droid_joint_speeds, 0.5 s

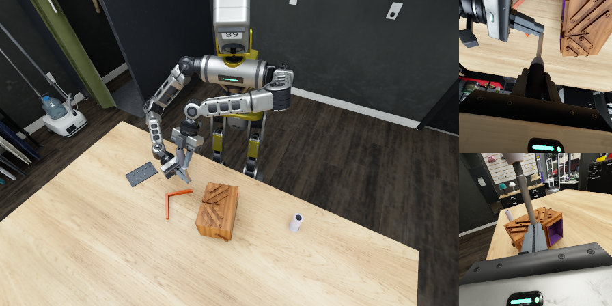R joints 31 43 -46 92 -46 27 -85, 532 -89 188, 50 86 -9, 87 -50 0, 2. L joints 111 4 -101 79 -95 67 -121, 539 -81 329, 50 -18 -85, 34 94 0, 29. Torso joints 427. Base. Camera 969 240 1000, -60 -18 -78, -25 97 -3

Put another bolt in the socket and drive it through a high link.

[-0.03, -0.01, 0.03, -0.01, 0.01, 0.02, -0.04, 0.88, 0.00, 0.00, 0.00, 0.00, 0.00, 0.00, 0.00, 0.82, 0.000, 0.000, 0.000, 0.000]
